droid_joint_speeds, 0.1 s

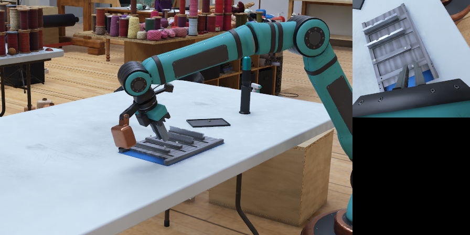R joints -50 28 79 -14 99 -25, 585 551 69, -11 -50 -86, -97 23 -1, 15. Base. Camera -409 1958 572, 54 -80 -25, -83 -56 2

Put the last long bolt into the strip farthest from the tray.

[0.29, -0.31, 0.37, 0.36, -0.47, 0.54, 0.86, 0.000, 0.000, 0.00]
